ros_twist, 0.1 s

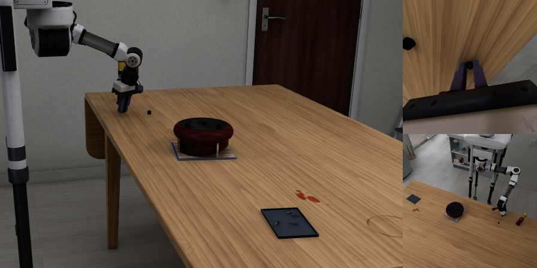R 532 377 784, -14 26 -95, -87 -50 -1, 15. Base. Camera 101 -1758 1347, 32 90 -29, 94 -33 3

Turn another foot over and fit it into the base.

twist: {linear: {x: 0.005, y: -0.007, z: -0.011}, angular: {x: 0.61, y: 0.36, z: 0.00}}
gripper: {position: 0.010}
cmd_vel: {linear: {x: 0.000, y: 0.000}, angular: {z: 0.00}}
